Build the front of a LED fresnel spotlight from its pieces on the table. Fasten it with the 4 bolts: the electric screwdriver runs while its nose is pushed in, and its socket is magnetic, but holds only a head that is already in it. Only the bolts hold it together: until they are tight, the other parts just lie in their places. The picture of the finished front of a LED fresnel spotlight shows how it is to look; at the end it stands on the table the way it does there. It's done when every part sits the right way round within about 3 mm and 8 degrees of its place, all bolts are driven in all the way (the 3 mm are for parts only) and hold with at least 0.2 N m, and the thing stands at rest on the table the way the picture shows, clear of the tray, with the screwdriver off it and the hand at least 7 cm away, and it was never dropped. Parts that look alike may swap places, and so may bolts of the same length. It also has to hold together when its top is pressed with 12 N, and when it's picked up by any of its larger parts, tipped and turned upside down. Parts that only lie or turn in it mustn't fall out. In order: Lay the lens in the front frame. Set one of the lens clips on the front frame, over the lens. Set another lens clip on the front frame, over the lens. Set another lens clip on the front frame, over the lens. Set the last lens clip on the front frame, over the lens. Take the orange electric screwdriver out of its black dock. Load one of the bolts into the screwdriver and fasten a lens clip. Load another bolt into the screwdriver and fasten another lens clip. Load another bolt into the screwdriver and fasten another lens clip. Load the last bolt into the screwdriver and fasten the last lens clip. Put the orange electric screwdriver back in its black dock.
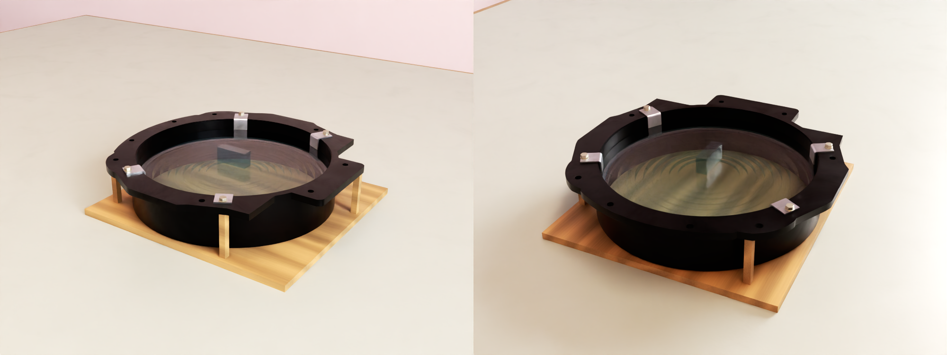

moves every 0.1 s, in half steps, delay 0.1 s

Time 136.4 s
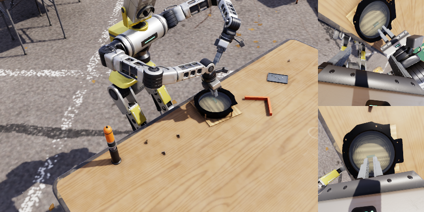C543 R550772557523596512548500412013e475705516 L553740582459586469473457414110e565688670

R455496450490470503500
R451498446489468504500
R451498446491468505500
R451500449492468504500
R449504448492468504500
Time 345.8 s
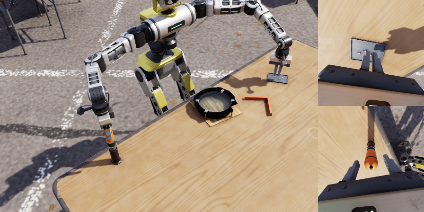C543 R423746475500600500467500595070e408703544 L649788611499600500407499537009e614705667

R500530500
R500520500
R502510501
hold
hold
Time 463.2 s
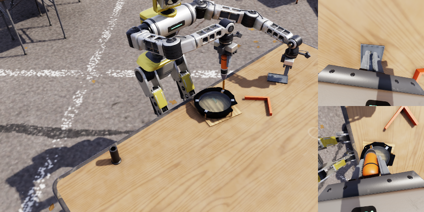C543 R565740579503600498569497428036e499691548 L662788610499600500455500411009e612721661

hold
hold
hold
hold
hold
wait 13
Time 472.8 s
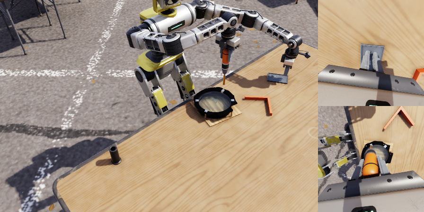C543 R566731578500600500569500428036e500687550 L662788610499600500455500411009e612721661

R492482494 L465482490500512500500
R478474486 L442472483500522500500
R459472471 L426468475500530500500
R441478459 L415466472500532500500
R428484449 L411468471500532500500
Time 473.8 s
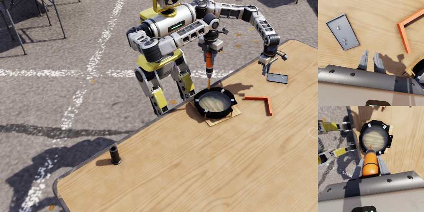C543 R541723560501600500569500428036e474684536 L626774598500600500419500441017e613718669

R431476449e426494488 L409484470500534503500
R432474447e421480497 L411486468502532501500
R433472446 L409490467500532500500
R435472444e432494503 L409492467500534500500
R436474445e433488508 L407494466500534500500
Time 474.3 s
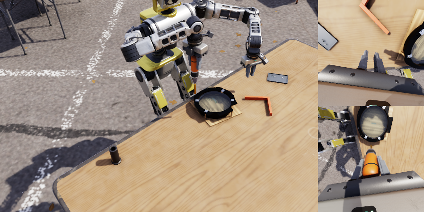C543 R522717546501600500569500428036e453681534 L601770590500600500405500469017e612718661

R438476446 L406494467500534500500
R447480454e452498506 L405498469499534502500
R463488466 L408504469499532502500
R479492481e479494507 L420512473500528500500
R491496493 L439520480500522500500
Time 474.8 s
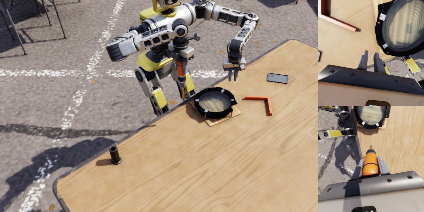C543 R507712533501600500569500428036e438680535 L575770581500600500400500501017e608719645

L461524488499514502500
L482522494499506502500
L496516499
L500508500
L502502501500500500500
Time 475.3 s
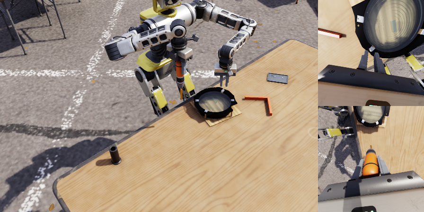C543 R506711532501600500569500428036e437679536 L566775578500600500401500513017e604723639

hold
hold
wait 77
L500506500
L500512500
L499520502
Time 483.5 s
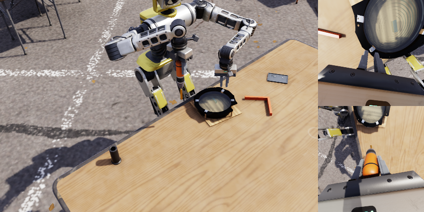C543 R506711532501600500569500428036e437679536 L566776578500600500401500513017e604723639

L499526502
L500526500
L500520500
L502512501
L502508501
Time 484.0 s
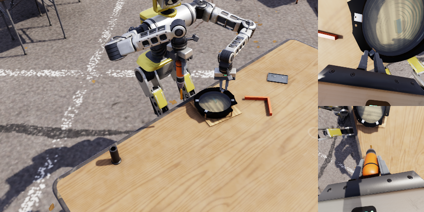C543 R506712532501600500569500428036e437679536 L566782578499600500401499513017e604725640

hold
L499502502
hold
hold
hold
L500500500500500500482
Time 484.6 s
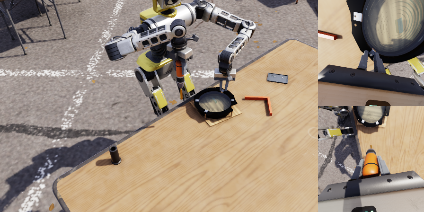C543 R506711532501600500569500428036e437679536 L566783578500600500401500513017e604726640

hold
hold
hold
hold
hold
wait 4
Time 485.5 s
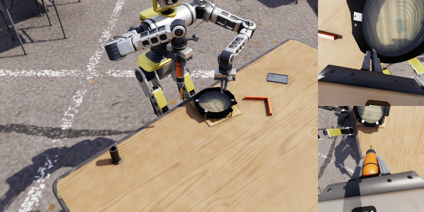C543 R506711532501600500569500428036e437679536 L566783578500600500401500513006e604726640

L500500500500494500500
L500500500500474500500
L500498500500454500500
L500498500500446500500
L500498500499446502500
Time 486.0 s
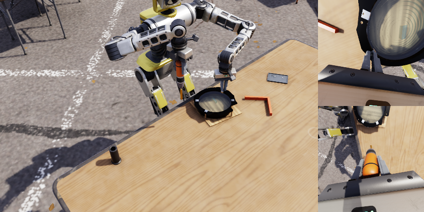C543 R506712532501600500569500428036e437679536 L566782578500600500401500489006e604727640

L499500502499446502500
L500500503500444500500
L499498502500444500500
L499498502500446500500
L500498500500446500500
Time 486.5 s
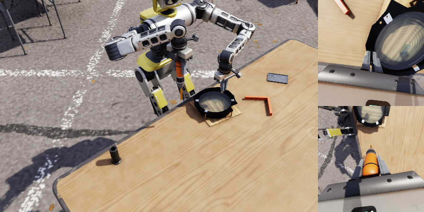C543 R506712532501600500569500428036e437679536 L566782578500600500419500441006e603728640

L500498500501450498500
L500498500500470500500
hold
hold
L500498503500500500500
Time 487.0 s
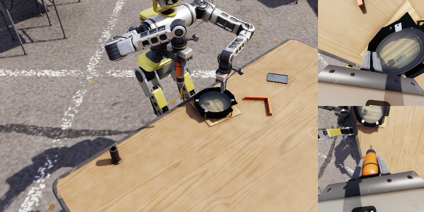C543 R506712532501600500569500428036e437679536 L566782578500600500439500421006e603730640

hold
L499500504
hold
L499500504
L499500504
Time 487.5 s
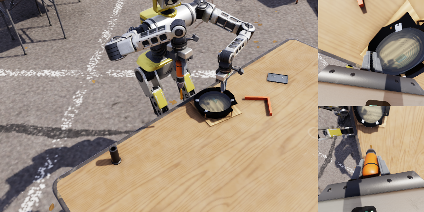C543 R506712532501600500569500428036e437679536 L566782579500600500439500420006e603730641

L499500504
hold
hold
hold
hold
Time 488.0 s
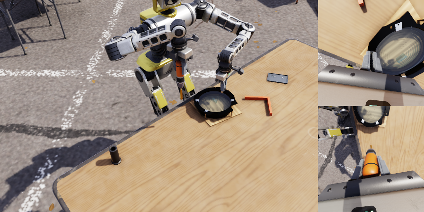C543 R506712532501600500569500428036e437679536 L566782579499600500439499420006e603730641

hold
hold
L500498500
L501496498
L501492498
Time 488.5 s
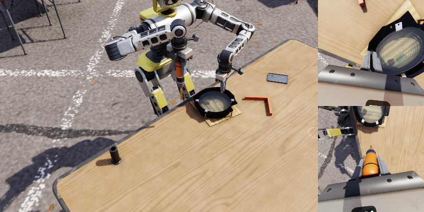C543 R506712532501600500569500428036e437679536 L566782579500600500439501420006e603730641

L501490498
L500486500
R500496500 L500478500
L500468500
L500470503
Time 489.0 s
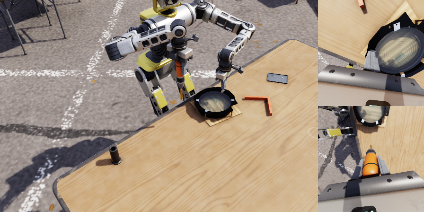C543 R506711532501600500569500428036e437679536 L566779579500600500439500421000e603729640

L500480503
L500502500500500500500
hold
hold
hold
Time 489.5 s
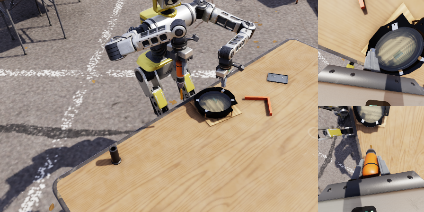C543 R506711532501600500569500428036e437679536 L566776579500600500439500421000e604727640

hold
hold
hold
hold
hold
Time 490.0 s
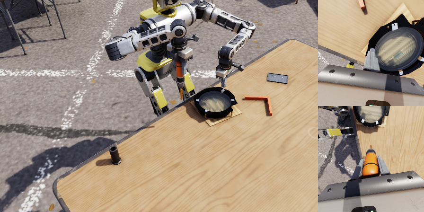C543 R506711532501600500569500428036e437679536 L566776579500600500439500421000e604727640

hold
hold
hold
hold
hold
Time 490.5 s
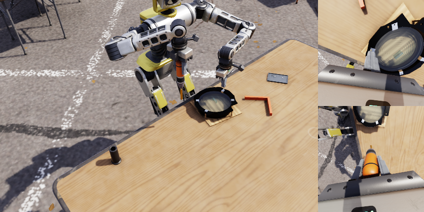C543 R506711532501600500569500428036e437679536 L566777579500600500439500421000e604727640

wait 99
L500498500
R505498504500504500500 L500494500
R511500509500510500500 L500490500499498502500
R521502519500520500500 L502486497497492508500
R528504527500528500500 L505486494495486514500
